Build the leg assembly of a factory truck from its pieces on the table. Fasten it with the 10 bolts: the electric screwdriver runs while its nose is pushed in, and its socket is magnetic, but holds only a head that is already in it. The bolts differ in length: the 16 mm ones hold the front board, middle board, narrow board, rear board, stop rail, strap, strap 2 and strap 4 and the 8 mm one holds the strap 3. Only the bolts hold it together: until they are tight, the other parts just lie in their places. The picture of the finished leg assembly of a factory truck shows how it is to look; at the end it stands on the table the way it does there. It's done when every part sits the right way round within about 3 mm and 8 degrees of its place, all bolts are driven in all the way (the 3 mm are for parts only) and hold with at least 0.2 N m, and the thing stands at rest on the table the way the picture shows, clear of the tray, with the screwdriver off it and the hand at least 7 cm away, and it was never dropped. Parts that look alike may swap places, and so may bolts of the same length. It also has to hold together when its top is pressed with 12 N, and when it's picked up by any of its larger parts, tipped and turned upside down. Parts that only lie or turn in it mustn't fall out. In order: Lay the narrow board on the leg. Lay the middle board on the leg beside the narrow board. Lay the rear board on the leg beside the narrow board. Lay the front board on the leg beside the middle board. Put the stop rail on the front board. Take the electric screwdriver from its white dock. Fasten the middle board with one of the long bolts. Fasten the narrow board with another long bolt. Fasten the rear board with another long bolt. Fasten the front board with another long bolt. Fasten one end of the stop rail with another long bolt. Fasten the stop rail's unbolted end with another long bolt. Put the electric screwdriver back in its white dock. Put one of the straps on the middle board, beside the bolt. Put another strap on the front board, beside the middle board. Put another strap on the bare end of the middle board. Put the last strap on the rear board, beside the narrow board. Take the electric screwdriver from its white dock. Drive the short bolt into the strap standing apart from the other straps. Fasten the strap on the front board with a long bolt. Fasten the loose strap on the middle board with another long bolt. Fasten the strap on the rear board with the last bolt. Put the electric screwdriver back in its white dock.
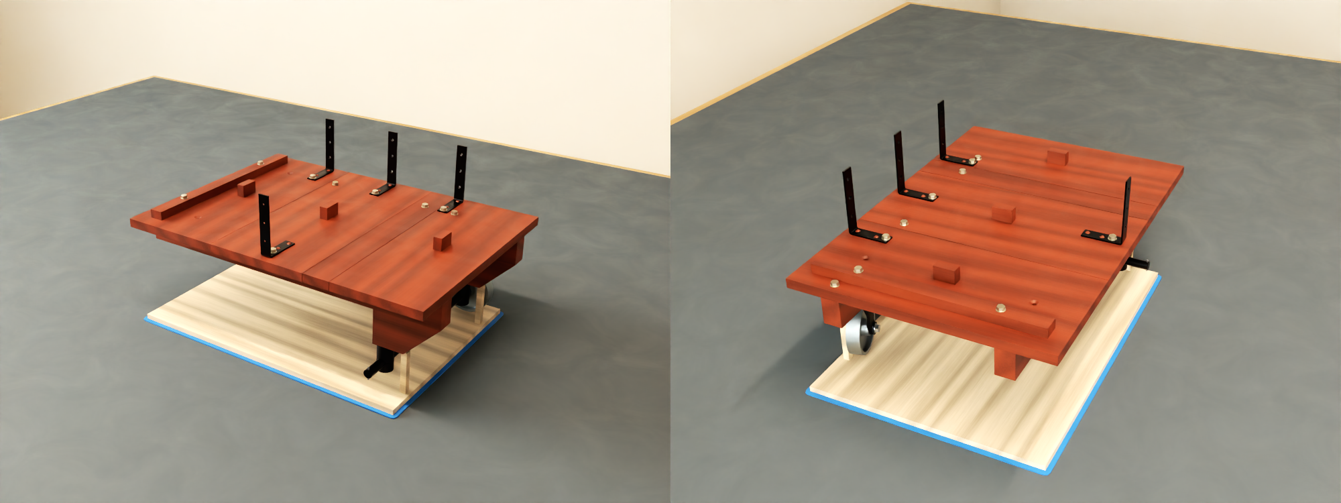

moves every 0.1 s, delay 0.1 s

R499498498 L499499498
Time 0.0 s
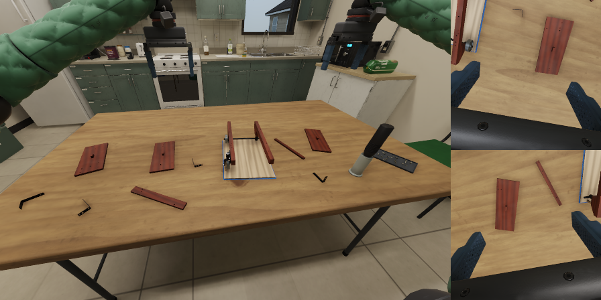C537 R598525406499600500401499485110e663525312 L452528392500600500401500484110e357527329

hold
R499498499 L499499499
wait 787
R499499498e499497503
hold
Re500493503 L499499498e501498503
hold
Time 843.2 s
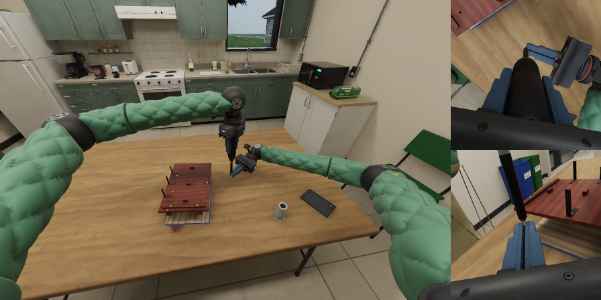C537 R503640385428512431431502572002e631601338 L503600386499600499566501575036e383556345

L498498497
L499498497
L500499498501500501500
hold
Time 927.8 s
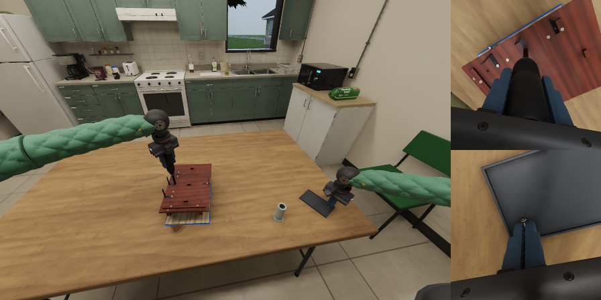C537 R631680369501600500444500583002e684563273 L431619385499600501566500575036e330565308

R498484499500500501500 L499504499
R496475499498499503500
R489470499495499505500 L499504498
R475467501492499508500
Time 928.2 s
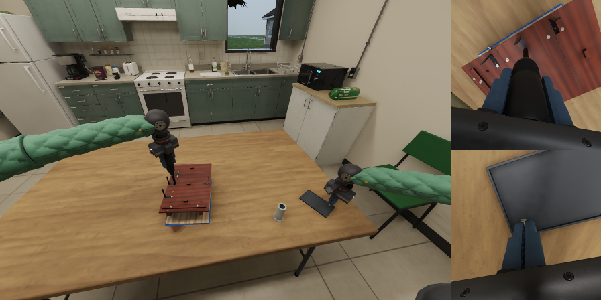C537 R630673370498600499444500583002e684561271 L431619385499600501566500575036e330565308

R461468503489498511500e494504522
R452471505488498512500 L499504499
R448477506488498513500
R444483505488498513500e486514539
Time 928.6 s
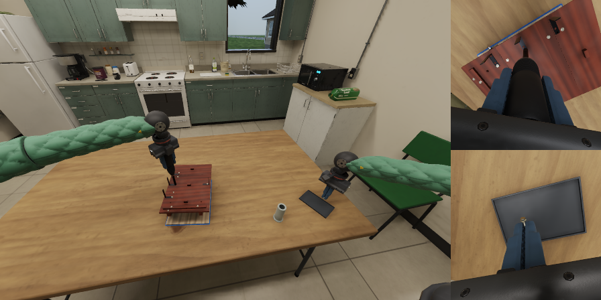C537 R614663371483597484442503581002e682564280 L431621385499600501566500575036e330565308

R444485504488498513500
R443485505488498513500
R444487504489499513500
R443487505489499513500e480515540
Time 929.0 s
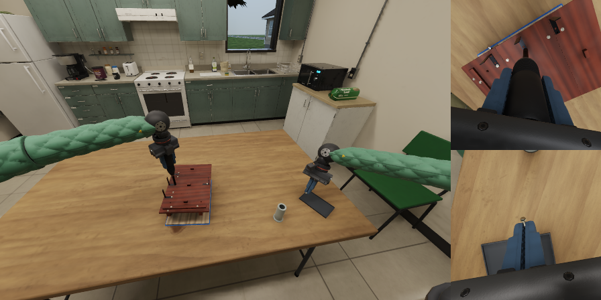C537 R591657374466588467438506578002e676569294 L431620385499600500566500575036e330565308

R442488505489499514500 L500504498e504503504
R442488506489498514500
R443488506489499513500
R442490506489499513500
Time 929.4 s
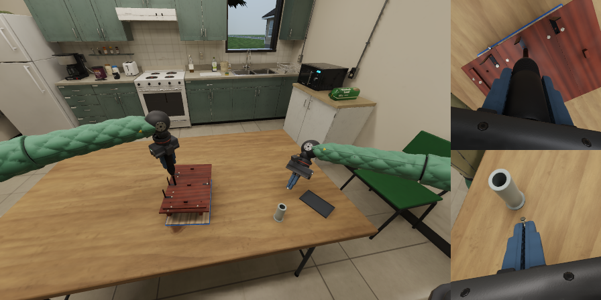C537 R567653376451574453436506576002e667575309 L432621385499600501566500575036e331565308

R442489506489499514500
R443490506489499514500 L499504498500501500500
R443490507489499514500
R444490507490499514500
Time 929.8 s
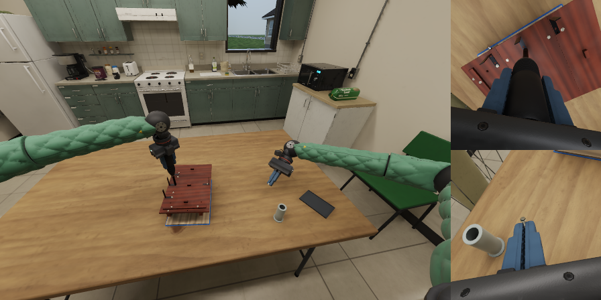C537 R544649379440555442433505574002e656584322 L432621384499600501566500575036e331565308

R443489507490500514500e463526533
R443489507489500513500
R446488508489500513500
R450489507490500513500
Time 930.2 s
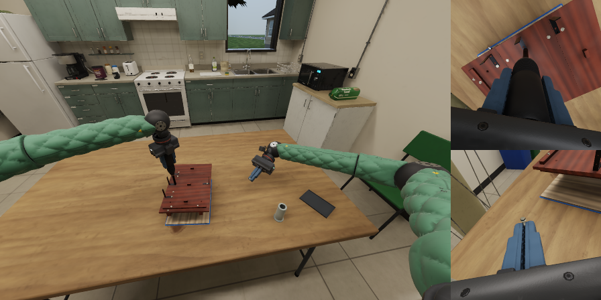C537 R521644383432533434431504573002e642593333 L432620384499600501566500575036e331564307

R456492505492500511500e463524521 L500505498
R469494503494500508500
R480495502496500505500
R490497501
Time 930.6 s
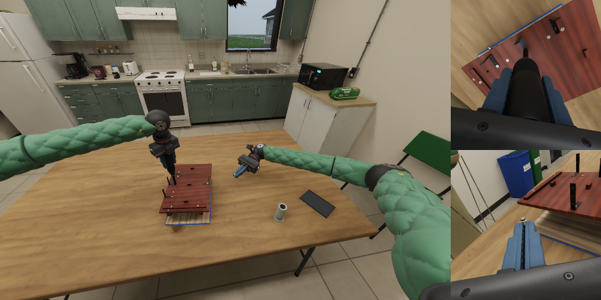C537 R505641386429515431431501572002e632601339 L432620384498600501566501575036e331564308

hold
hold
hold
hold
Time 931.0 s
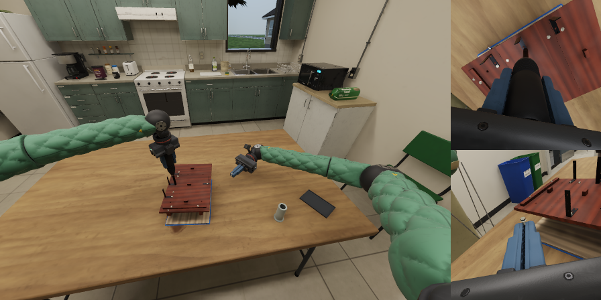C537 R503641386429514431431501572002e632601339 L432620384499600501566500575036e331564308

hold
hold
hold
hold
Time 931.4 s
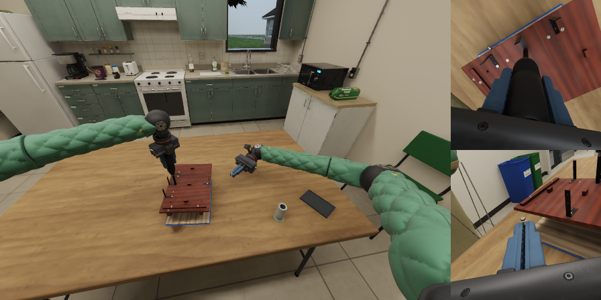C537 R504641386429514431431501572002e632601339 L432620384499600501566500575036e331564308

hold
hold
hold
hold
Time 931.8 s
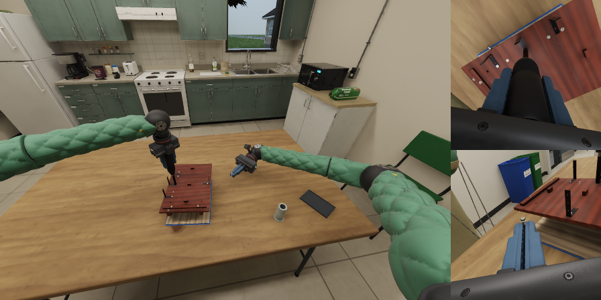C537 R503641386429514431431501572002e632601339 L432620384499600501566500575036e331564308

hold
hold
hold
hold
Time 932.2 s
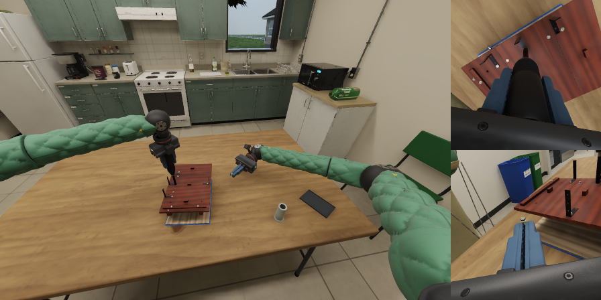C537 R504641386429514431431501572002e632601339 L432620384499600501566500575036e331564308

hold
hold
hold
hold
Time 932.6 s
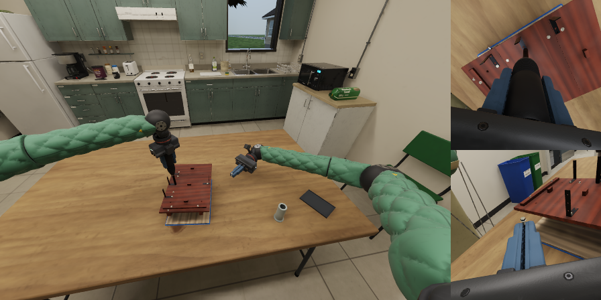C537 R504641386429514431431501572002e632601339 L432620384499600501566500575036e331564308

hold
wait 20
L499503499
L499498499
L499491498
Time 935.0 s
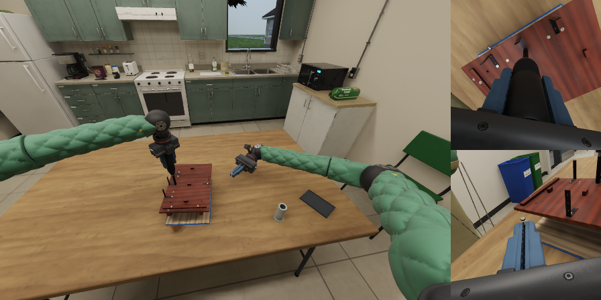C537 R504641386429514431431502572002e632601339 L432620384499600500566501575036e331564308

L501482498
L504473499e505489507
L513464499
L524461498
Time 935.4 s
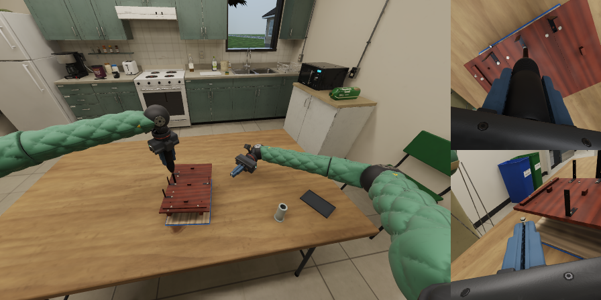C537 R504640385429514431431502572002e632601338 L434612384499600501566500575036e333559309

L534463499
L541468501
L545473501e533489532
L547476500
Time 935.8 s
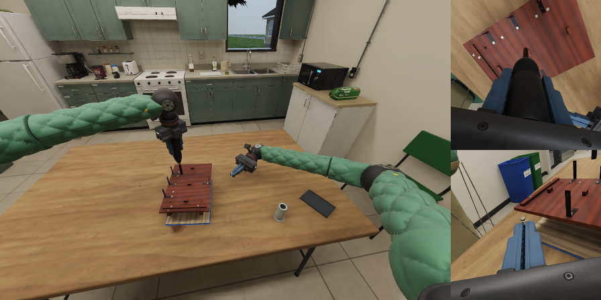C537 R504640386429514431431501572002e632600338 L448598384499600500566501575036e343553319

L548477499
L549481499
L549482500e540492529
L551484500
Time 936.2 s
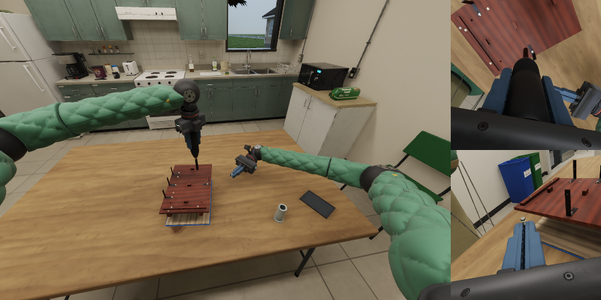C537 R503642385429514431431501572002e632601338 L468592384499600500566501575036e357550331

L551487500
L550491499
R499499498 L550496499
L548502499
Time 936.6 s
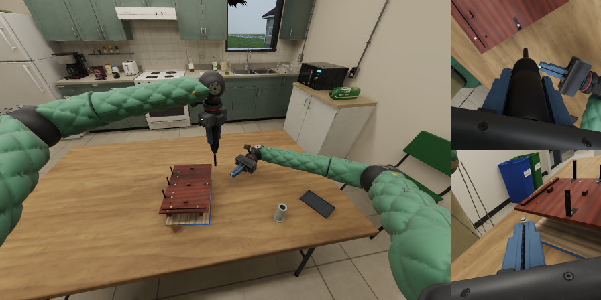C537 R503641385429514431431501572002e631601338 L489587384499600500566501575036e375547341

L537514499
L523522499
L510522499500500499500
L502514499
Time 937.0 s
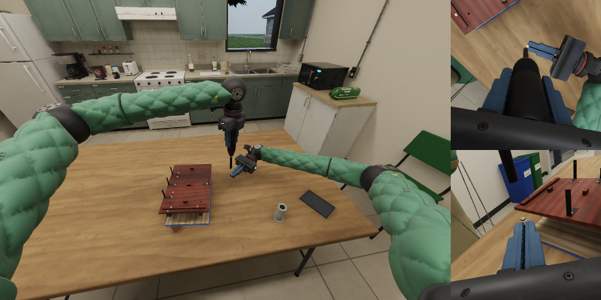C537 R503641385429514431431501572002e631601338 L503595385498600500566501575036e384551345

L499506498
hold
hold
hold
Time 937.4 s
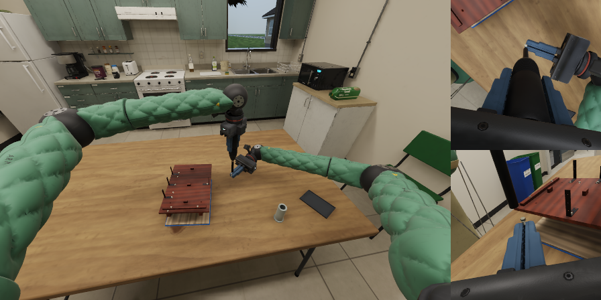C537 R503641385429514431431501572002e631601338 L504598385499600500566500575036e384552345

hold
hold
hold
hold
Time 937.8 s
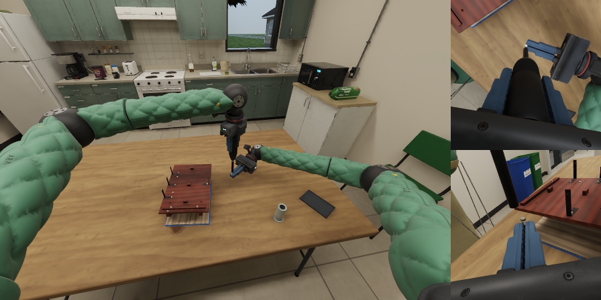C537 R503641385429514431431502572002e631601338 L504598385499600500566500575036e384552345

hold
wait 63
L498501500
L496506502
L496508502
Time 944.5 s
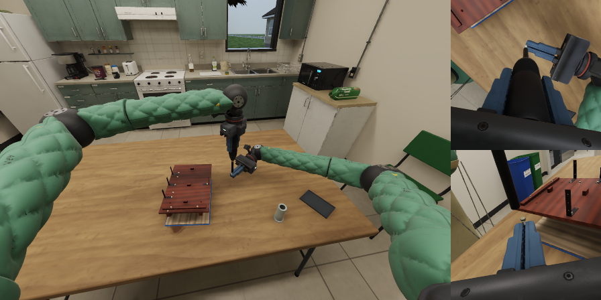C537 R503641385429514431431501572002e631601338 L503599385499600500566500575036e384553345

L498506500
R499498499 L499503499
L499500499
L499498498
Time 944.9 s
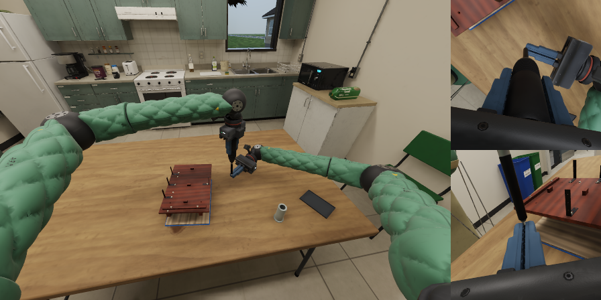C537 R503641385429514431431502572002e631601338 L503602386499600500566500575036e383555345

L498499497
L499499497
L500498498
L501498499
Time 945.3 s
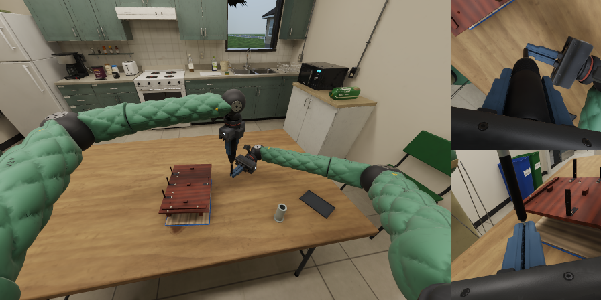C537 R503641385429514431431501572002e631601338 L503602385499600500566500575036e383555345

L500498500500501500500
L500499500500517500500
L499499499500539499500
L500498498500553499500
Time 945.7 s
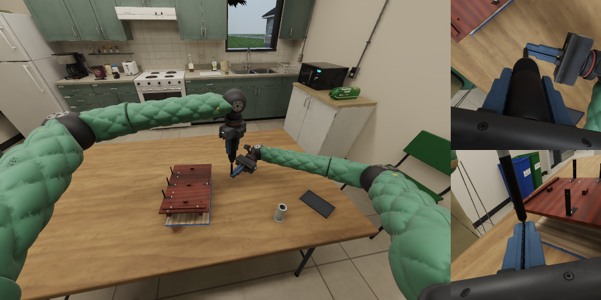C537 R503642385429514431431501572002e631601338 L503602386499600500583501555036e384555345

L500498499500557499500
L501498499500557500500
L501497498500557500500
L501497498500559499500
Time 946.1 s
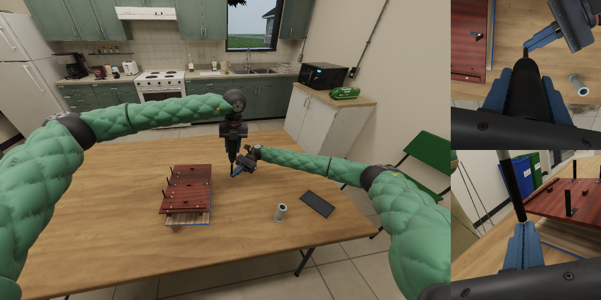C537 R503641385429514431431501572000e631601338 L503603386499600501597501476036e384555345

L501497498500558499500
L500497498499558499500
L500497498499557499500e504502501
Re494504503
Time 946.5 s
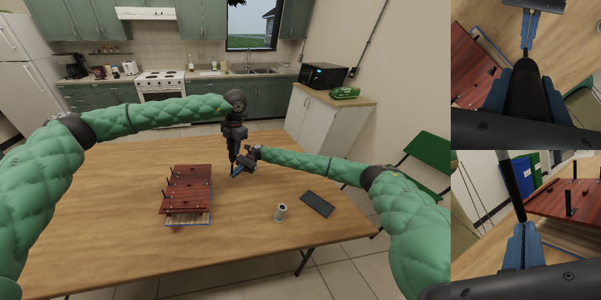C537 R503642385429514431431501572001e631601338 L504604385500600501548501412036e384556345

L500497498500500499500e503502501
R499500498500500500500e495509504 L500500498500486499500
R499495500 L499495499e503499501
Re495507503
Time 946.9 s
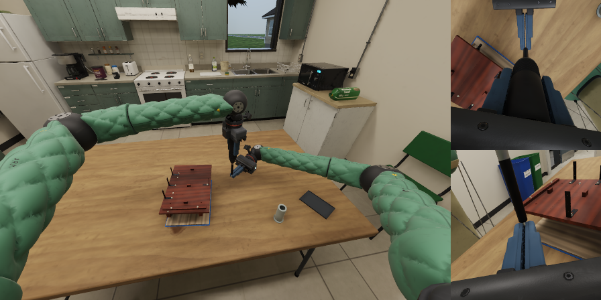C537 R503642385429514431431501572002e631601338 L504603385500600501551501414036e384556345

Le503501501
Re495508503
Le504500502
hold
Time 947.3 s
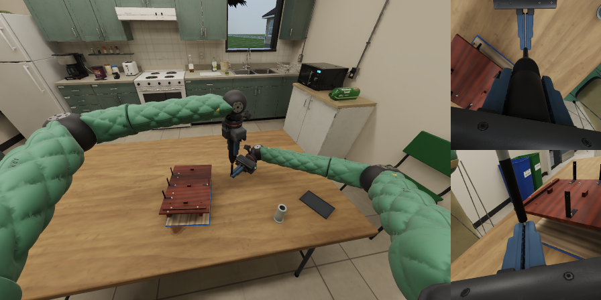C537 R503641385429514431431501572002e631600338 L504602385500600501551501414036e384555345

L500496499
hold
hold
hold
hold
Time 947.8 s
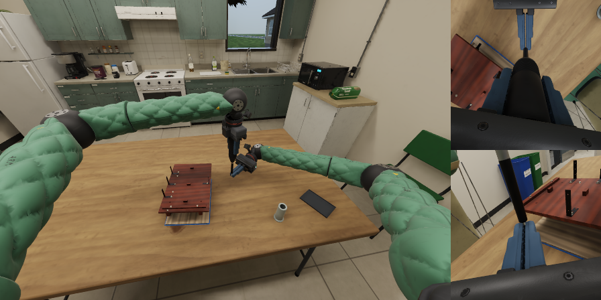C537 R503640385429514431431501572002e631600338 L504602385500600501551501414036e384553345

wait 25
R499498499500500500514
hold
hold
hold
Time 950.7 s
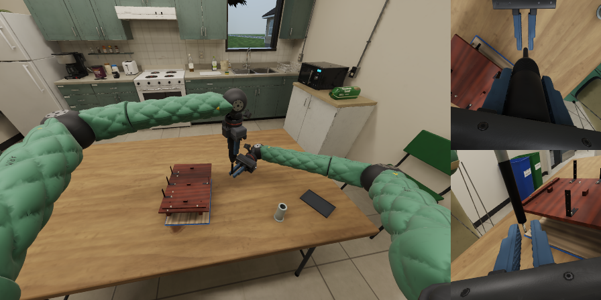C537 R503640385429514431431501572016e631600338 L504602385501600501551500414036e384554345

R502500501
R506501505
R512501510502500498500 L499493499500499500500
R518501514504500496500 L499487499500498500500
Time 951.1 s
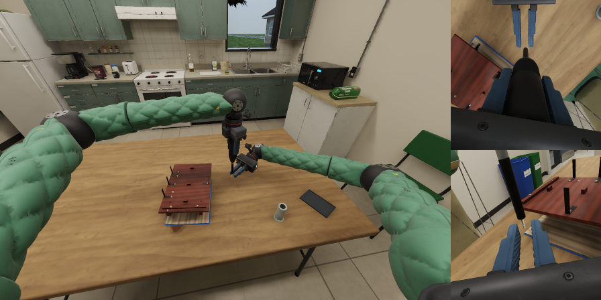C537 R506641388429515431431501572016e631600338 L504601385501600500551500414036e384554345

R526498519508500492506e501483505 L496479500500493500500
R534493522513500487500 L490472500500486500500
R540485523517500483510 L479470503500479500500
R542479519518500482500 L467475505501474500500
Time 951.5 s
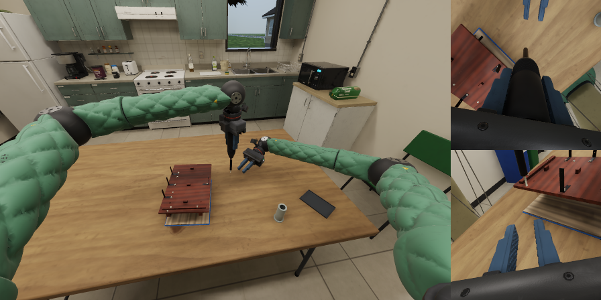C537 R519640396433537436431501572026e637589338 L500593386500600500566500425036e380549343

R543473517518500482500 L456481508501471500500
R542471515517500482500e516463496 L451488508500469500500
R541470514517500482505 L450494509500469500500
R542468514517500482500 L451498510500469501500
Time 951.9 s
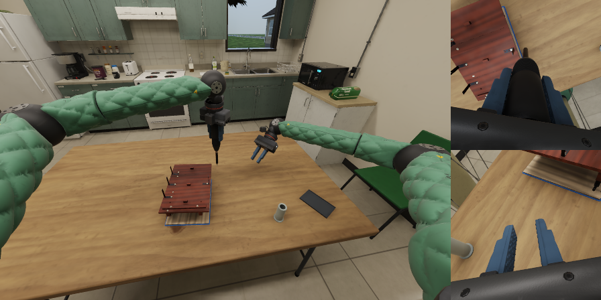C537 R537628404447568449431501573031e647573334 L481588390500600501592500460036e367547336

R544467514518500482503 L450500511500469501500
R544466513518499482500e511471492 L450503510500469500500
R544466512517499482503 L450506509500469500500
R544466513517500482500 L449507509500468500500
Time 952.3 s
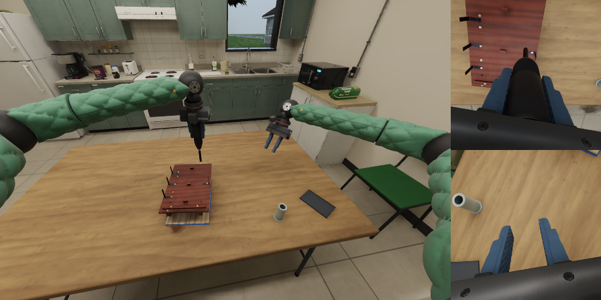C537 R556616410467589469431500573037e654561328 L461591395500600501600500504036e353548328

R546470513518500482503 L449511509500468500500
R548474514518500481500e509482490 L451513509500469500500
R542488512516500483500 L455518508500470501500
R530508508513499486500 L459522508500470501500
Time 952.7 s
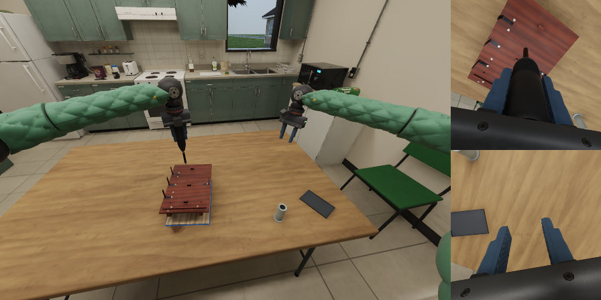C537 R576607416491599493432499573040e661554321 L441598400499600500588501548036e343552320

R516522504508499491500 L469527506500473500500
R506521502504500495500 L480530504500477500500
R501512500 L490527501501485500500
R499504498 L496519499501493500500
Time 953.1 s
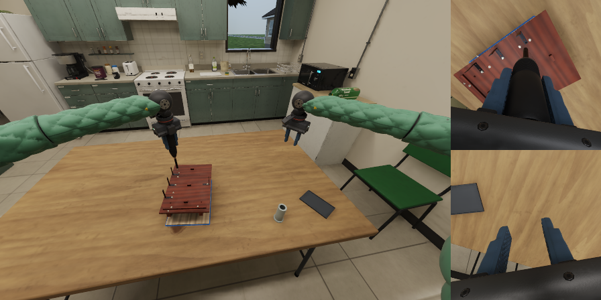C537 R580615417500600500431500573040e662556319 L431610402499600500567500574036e339558315

L499509498
L500501498
hold
L499498499
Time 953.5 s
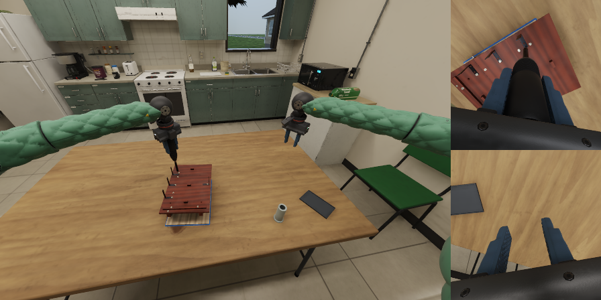C537 R580615417500600500431500573040e662556319 L431613402499600501566500575036e338560315

hold
hold
hold
hold
